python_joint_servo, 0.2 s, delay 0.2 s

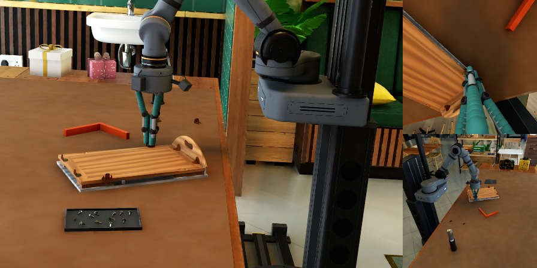R joints -62 54 31 121 -8 32 -28, 451 179 38, 0 0 -100, 46 -89 0, 4. Torso joints 678. Base. Camera 328 1785 528, -1 -96 -28, -100 -1 6
arm.servo_j([-1.076, 0.950, 0.545, 2.115, -0.137, 0.554, -0.497])
arm.gripper.move(0.004)
torso.move(0.678)
base.move(0.000, 0.000, 0.000)

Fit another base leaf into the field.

arm.servo_j([-1.083, 0.945, 0.553, 2.111, -0.138, 0.551, -0.484])
arm.gripper.move(0.001)
